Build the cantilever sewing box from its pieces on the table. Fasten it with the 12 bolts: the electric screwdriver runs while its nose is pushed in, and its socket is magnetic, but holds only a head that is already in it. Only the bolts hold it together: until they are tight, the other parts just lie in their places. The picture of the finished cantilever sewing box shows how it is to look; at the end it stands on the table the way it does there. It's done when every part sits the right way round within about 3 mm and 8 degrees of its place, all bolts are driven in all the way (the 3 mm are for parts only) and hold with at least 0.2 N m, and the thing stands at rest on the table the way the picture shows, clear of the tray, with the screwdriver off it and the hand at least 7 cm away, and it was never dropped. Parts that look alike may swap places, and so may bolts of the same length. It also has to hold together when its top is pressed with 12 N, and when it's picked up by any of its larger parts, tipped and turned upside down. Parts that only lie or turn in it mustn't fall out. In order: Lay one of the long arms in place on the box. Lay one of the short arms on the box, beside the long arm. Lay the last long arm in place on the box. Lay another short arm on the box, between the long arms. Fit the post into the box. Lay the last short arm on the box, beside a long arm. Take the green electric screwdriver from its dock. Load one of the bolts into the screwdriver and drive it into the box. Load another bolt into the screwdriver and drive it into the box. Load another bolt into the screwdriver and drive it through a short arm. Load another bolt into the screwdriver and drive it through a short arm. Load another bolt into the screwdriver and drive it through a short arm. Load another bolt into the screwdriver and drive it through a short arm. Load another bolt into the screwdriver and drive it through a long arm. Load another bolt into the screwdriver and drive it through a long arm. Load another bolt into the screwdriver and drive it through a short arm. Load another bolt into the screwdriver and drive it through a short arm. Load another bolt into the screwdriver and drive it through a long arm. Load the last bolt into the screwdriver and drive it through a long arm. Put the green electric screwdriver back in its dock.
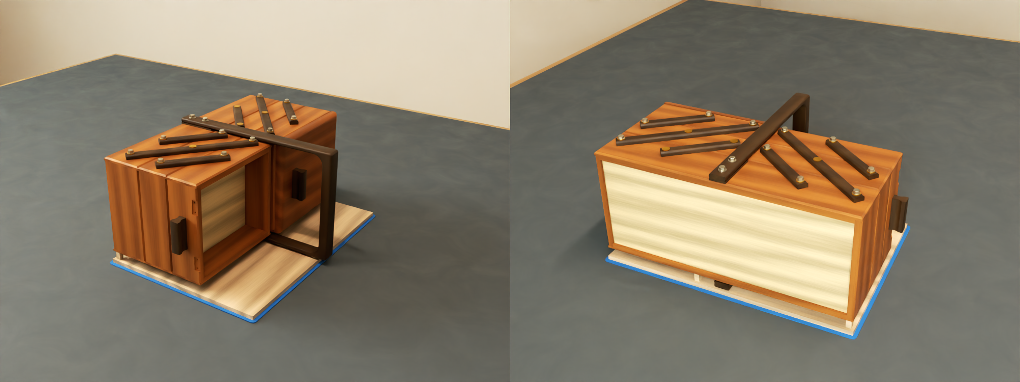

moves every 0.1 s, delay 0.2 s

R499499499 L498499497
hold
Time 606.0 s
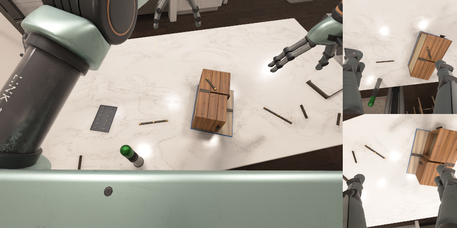C563 R596590341500600501400500500126t500425646i512574647m488574647e603493270 L503581384500600499600500500126t500575645i512426647m488426647e470530309 E500562

hold
hold
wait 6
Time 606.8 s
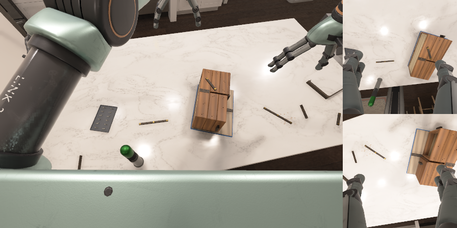C563 R596590341500600501400500500126t500425646i512574647m488574647e603493270 L503581384500600499600500500126t500575645i512426647m488426647e470531310 E500562

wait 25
E500499
E500489
E499477
E499472
hold
hold
hold
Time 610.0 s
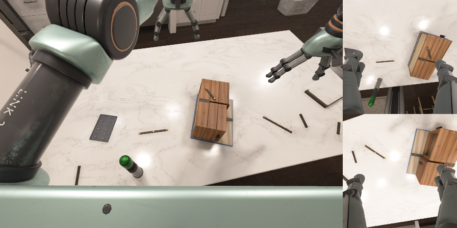C559 R596591340500600501400500499126t500425646i512574647m488574647e603494269 L502582383500600499600500500126t500575645i512426647m488426647e469532309 E500558

hold
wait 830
R499498498
R499494498 L498495497e500495500
R499487498e499488503 L498488497e500487500
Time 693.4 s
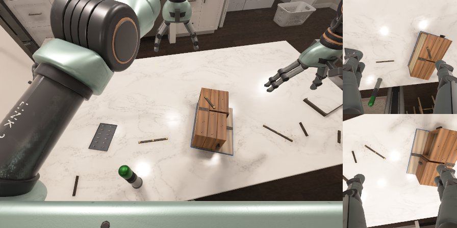C557 R596592340500600501400500499126t500425646i512574647m488574647e603495269 L502583383500600499600500500126t500575645i512426647m488426647e469533308 E500556

R499480498e498482503 L498480496e500482500
R499474498e498476503 L498474496e500478501
R499470499e498472503 L498471497e500475501
R499472499e499472504 L498472497e500475502
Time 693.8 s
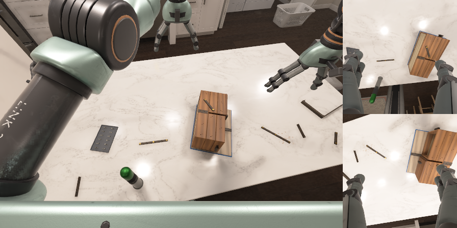C557 R596592339500600500400500499126t500425646i512574647m488574647e603495268 L502583383500600499600500500126t500575645i512426647m488426647e469532308 E500556

R499475499e499473505 L498475497e500478502
R499481499e500477505 L498481498e500483503
R499490498 L498491498e500492503
Le500499502
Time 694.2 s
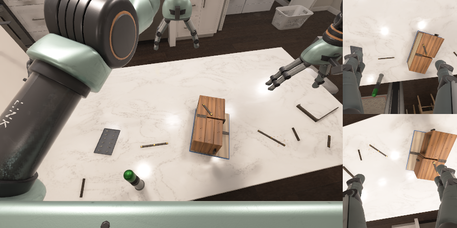C557 R596590340500600501400500499126t500425646i512574647m488574647e602495268 L502581383500600499600500500126t500575645i512426647m488426647e469532307 E500556

hold
hold
hold
hold
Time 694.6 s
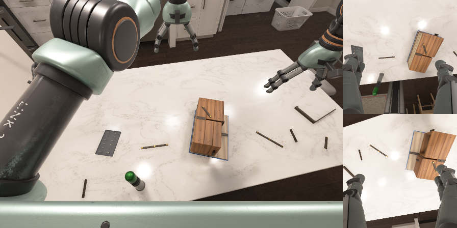C557 R596592339500600500400500499126t500425646i512574647m488574647e603495269 L502584383500600499600500500126t500575645i512426647m488426647e469533308 E500556

hold
hold
hold
hold
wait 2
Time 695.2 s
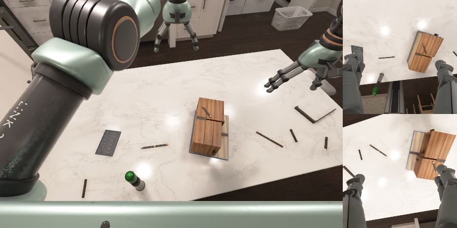C557 R596592339500600501400500499126t500425646i512574647m488574647e603495269 L502583383500600499600500500126t500575645i512426647m488426647e469532308 E500556

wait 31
R498499499501500501500
R497500500501500502500
R497501501502501504500
R497501502502501505500
R497501503503501506500
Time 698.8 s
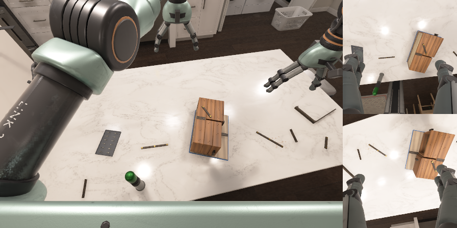C557 R595592340498600501400498499126t500425646i512574647m488574647e603495268 L502583383500600499600500500126t500575645i512426647m488426647e469532308 E500556

R496501503504502507500
R495501504505502509500
R494501505505502510500
R494501506505503511500
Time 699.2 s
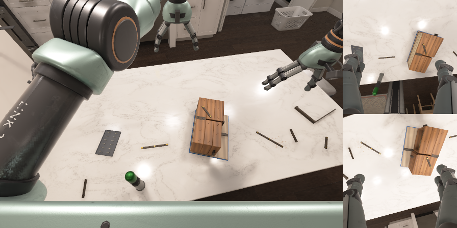C557 R594593341491599505400491501126t500425646i512574647m488574647e608498267 L502583383500600499600500500126t500575645i512426647m488426647e469533308 E500556

R495501507506503511500
R496501509508504512500
R496500510509504514500
R497499510509505514500
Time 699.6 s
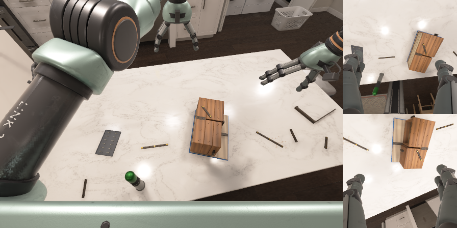C557 R592594345474595514404473503126t500425646i512574647m488574647e614503265 L502583383500600499600500500126t500575645i512426647m488426647e469533308 E500556

R499498511509506515500
R500498512510507515500
R502498513511508516500
R504497513511509516500
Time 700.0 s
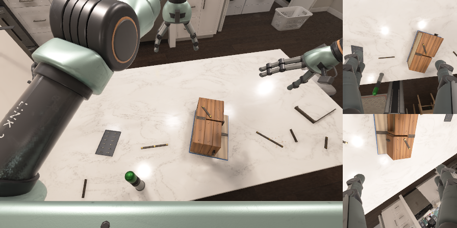C557 R590594351456585529412453506126t500425646i512574647m488574647e622512260 L502583383500600499600500500126t500575645i512426647m488426647e469533308 E500556

R507497513511510516500
R511498513511511516500
R514499513511513516500
R516501512511514516500
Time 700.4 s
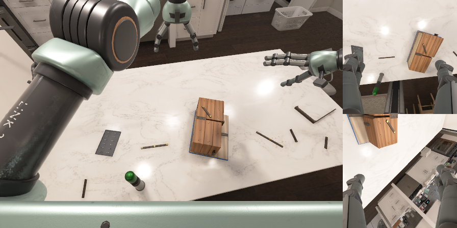C557 R592593358442566548427432507126t500425646i512574647m488574647e630525255 L502583383500600499600500500126t500575645i512426647m488426647e469533308 E500556

R519503510510515515500e510543485
R522506509509516516500
R524509507509517516500
R526513505507518515500
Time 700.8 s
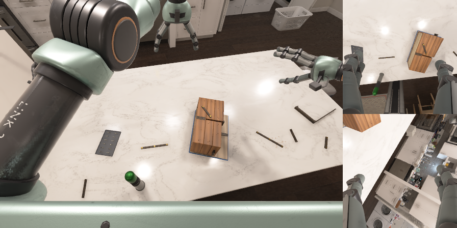C557 R599593364441546566445417508126t500425646i512574647m488574647e635542249 L502583383500600499600500500126t500575645i512426647m488426647e469533308 E500556

R526518502506519515500
R525523500504519515500
R525529497502519515500
R523534495501519515500
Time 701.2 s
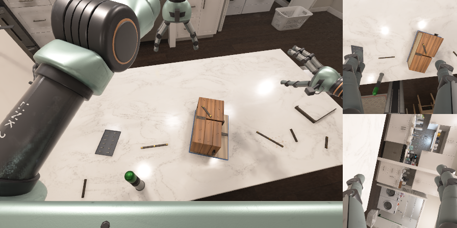C557 R613598369454522586472405509126t500425646i512574647m488574647e636561242 L502583383500600499600500500126t500575645i512426647m488426647e469533308 E500556

R520539493499519515500
R518545492496520519500
R518548491491522525500
R516544490487521529500
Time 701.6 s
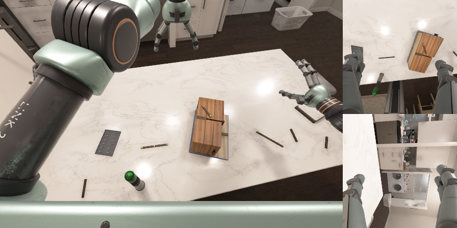C557 R624614369477513596498401513126t500425646i512574647m488574647e631581236 L502583383500600499600500500126t500575645i512426647m488426647e469533308 E500556

R512542488485520531500
R505543485484518533500
R496542483484515532500
R488544481483513532500
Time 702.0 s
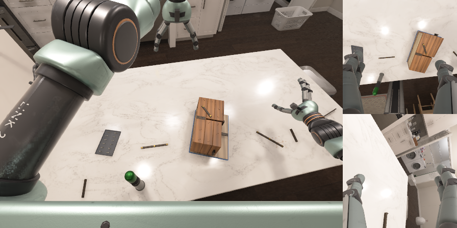C557 R633636365500526597544413523126t500425646i512574647m488574647e625594233 L502583383500600499600500500126t500575645i512426647m488426647e469533308 E500556

R485543482481511528500
R492539486480507517500
R504529494481502502500
R513522498481498493500
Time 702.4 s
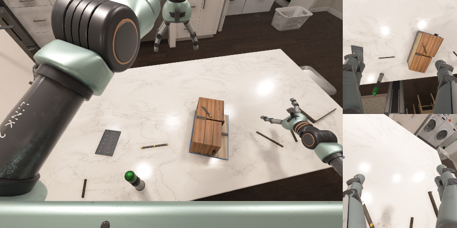C556 R630657358501551586582451528126t500425646i512574647m488574647e621600232 L502583383500600499600500500126t500575645i512426647m488426647e469533308 E500556

R515518498482497490500
R514516496482496491500
R512513494482496492500
R509511493483496494500
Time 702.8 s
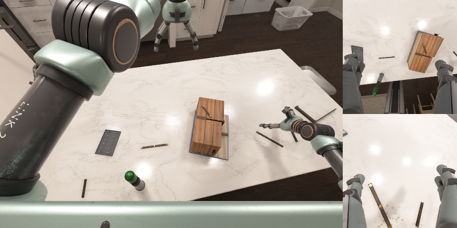C557 R634669355504572569580457541126t500425646i512574647m488574647e617605239 L502583383500600499600500500126t500575645i512426647m488426647e469533308 E500556

R506509492483496495500
R504507492483496496500
R502505491484496497500
R499503491486496499500
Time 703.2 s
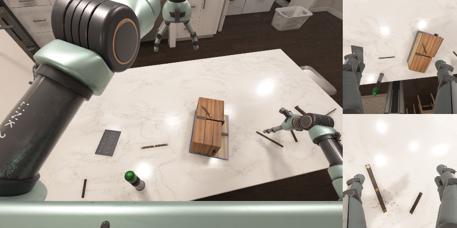C557 R638675353507587549573462557126t500425646i512574647m488574647e613608248 L502583383500600499600500500126t500575645i512426647m488426647e469533308 E500556

R498501491487496500500
R497499491487496500500
R496498492488496500500
R495497493489496501500
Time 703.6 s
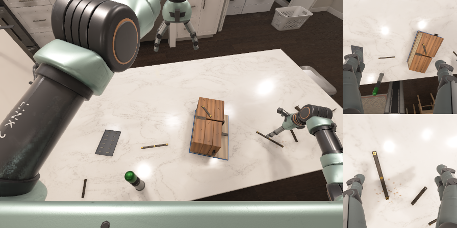C557 R639677349507595529569475568126t500425646i512574647m488574647e610609256 L502583383500600499600500500126t500575645i512426647m488426647e469533308 E500556

R494497493490496502500
R494496493491497502500
R495496493493497501500
R495496494494497501500
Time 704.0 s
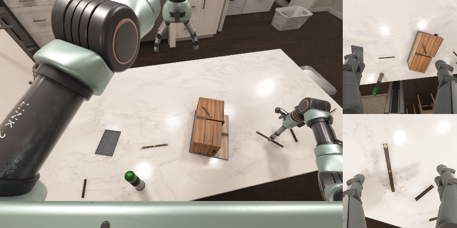C557 R637677346504599514565486575126t500425646i512574647m488574647e608609263 L502583383500600499600500500126t500575645i512426647m488426647e469533308 E500556

R496496496494498501500
R496496497495499501500
R497496497497499501500
R498497497
